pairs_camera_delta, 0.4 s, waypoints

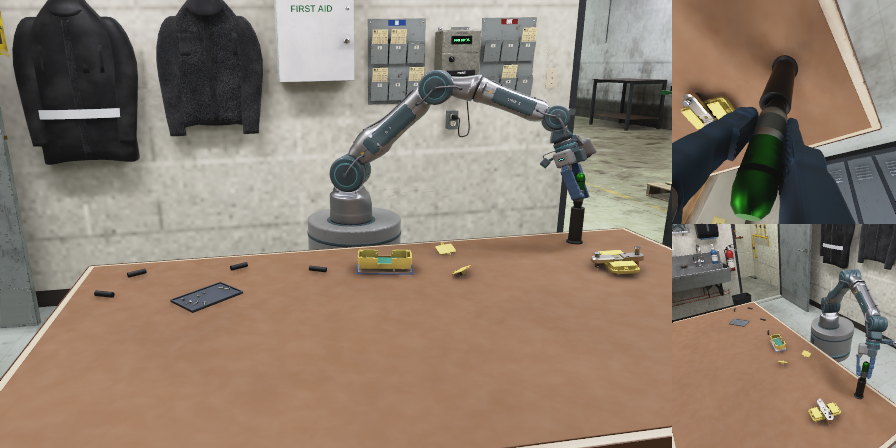R 754 -88 1673, 33 94 -1, 67 -22 71, 29. Base. Camera 550, -2 -96 -28

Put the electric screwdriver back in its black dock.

position x=+4 y=+2 z=+2 rotation rx=+0.4 ry=+0.1 rz=+0.1 grip=-29 | base forward=+0 left=+1 turn_left=+0.0
